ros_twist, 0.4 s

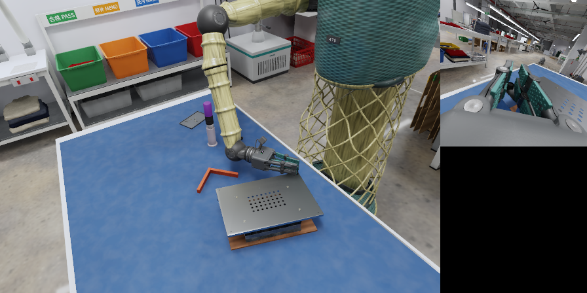R 582 173 126, -41 91 0, 91 41 -1, 15. Base. Camera 1188 669 831, -42 -67 -61, -80 59 -9

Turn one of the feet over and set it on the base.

twist: {linear: {x: 0.001, y: -0.001, z: -0.012}, angular: {x: 0.00, y: 0.00, z: 0.00}}
gripper: {position: 0.000}
cmd_vel: {linear: {x: 0.000, y: 0.000}, angular: {z: 0.000}}
